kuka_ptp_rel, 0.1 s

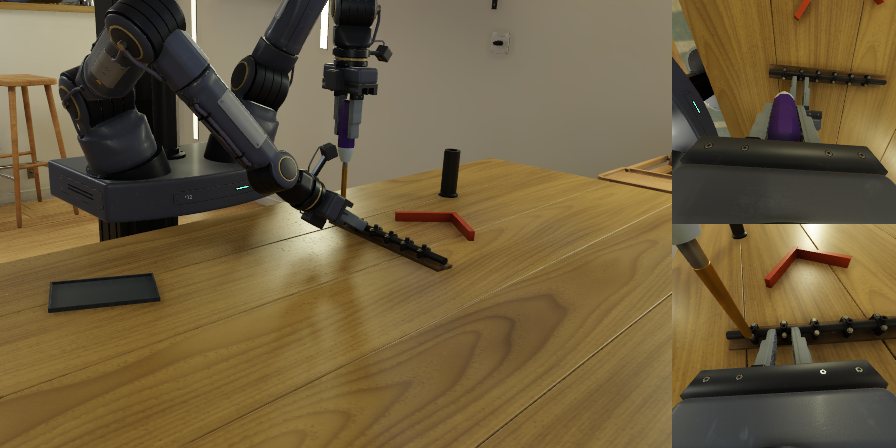R joints 3 64 19 102 79 20 25, 471 106 24, 14 84 -53, 99 -16 0, 20. L joints -11 25 14 100 -26 67 -63, 431 112 197, -1 0 -100, 99 -16 -1, 31. Torso joints 454. Base. Camera 1265 -798 397, -65 70 -30, 72 69 5

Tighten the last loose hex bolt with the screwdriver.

R: PTP_REL {A1 -0.11, A2 0.07, A3 -0.15, A4 -0.11, A5 -0.19, A6 0.13, A7 0.22}
R: GRIP(9.0)
L: GRIP(0.0)
